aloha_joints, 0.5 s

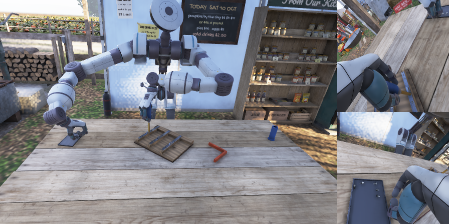R joints 68 65 -61 74 -76 102 49, 542 -561 26, -6 0 -100, -73 68 4, 0, tips 24 46 133, 27 71 135, 9 54 93. L joints 96 20 -95 126 40 -91 73, 492 -119 152, -2 20 -98, -86 49 12, 22, tips 21 -31 153, 34 -74 154, 9 -72 154. Torso joints 481. Base. Camera 1658 -118 750, -90 10 -43, 9 100 5
[1.682, 0.355, -1.656, 2.203, 0.697, -1.593, 1.266, 0.18, 0.021, -0.031, 0.153, 0.034, -0.074, 0.154, 0.009, -0.072, 0.154, 1.185, 1.139, -1.063, 1.291, -1.325, 1.776, 0.847, 0.00, 0.024, 0.046, 0.133, 0.027, 0.071, 0.135, 0.009, 0.054, 0.093, 0.481, 0.000, 0.000, 0.000]

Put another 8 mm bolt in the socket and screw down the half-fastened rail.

[1.679, 0.335, -1.639, 2.203, 0.706, -1.674, 1.357, 0.05, 0.021, -0.058, 0.145, 0.031, -0.062, 0.150, 0.008, -0.062, 0.150, 1.185, 1.140, -1.063, 1.293, -1.325, 1.777, 0.849, 0.00, 0.025, 0.046, 0.133, 0.027, 0.071, 0.135, 0.009, 0.054, 0.093, 0.481, 0.000, 0.000, 0.000]
